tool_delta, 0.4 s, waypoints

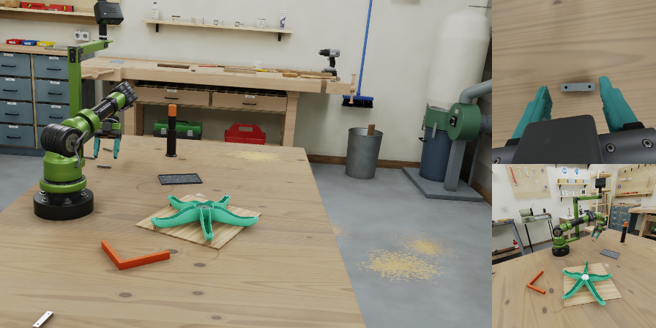R -492 577 1836, 3 80 -60, -100 1 -4, 62. Camera 626, 2 30 95, 100 -7 0

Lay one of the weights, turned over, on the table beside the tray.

R503497501525494464500
